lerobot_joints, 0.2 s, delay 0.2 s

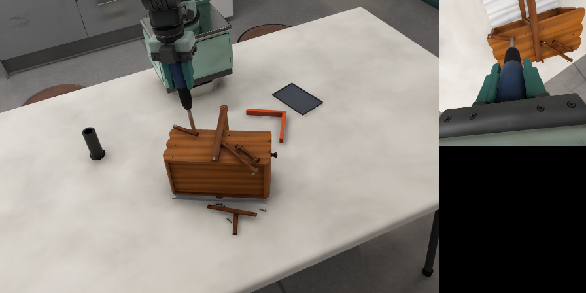R joints 9 18 -9 110 8 49 12, 427 -147 326, 8 3 -100, 57 82 7, 34. Camera 1240 -337 920, -67 22 -70, 39 92 -8
{"j1.pos": 9.0, "j2.pos": 18.1, "j3.pos": -9.4, "j4.pos": 109.6, "j5.pos": 7.9, "j6.pos": 49.1, "j7.pos": 12.0, "grip.pos": 36}

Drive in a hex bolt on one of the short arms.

{"j1.pos": 10.6, "j2.pos": 17.7, "j3.pos": -10.2, "j4.pos": 109.8, "j5.pos": 5.8, "j6.pos": 49.8, "j7.pos": 8.5, "grip.pos": 0}
